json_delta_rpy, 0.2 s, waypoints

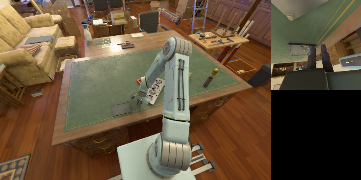R 450 4 806, -26 41 -88, -86 -51 1, 12. Base. Camera 13 161 1523, 62 -20 -76, -30 -95 0

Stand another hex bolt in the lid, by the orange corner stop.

{"arm": {"position": {"x": 6.9, "y": 26.0, "z": -1.8}, "rotation": {"roll": 7.2, "pitch": 3.8, "yaw": -15.8}}, "base": {"forward": 0.0, "left": -0.1, "turn_left": 0.0}}
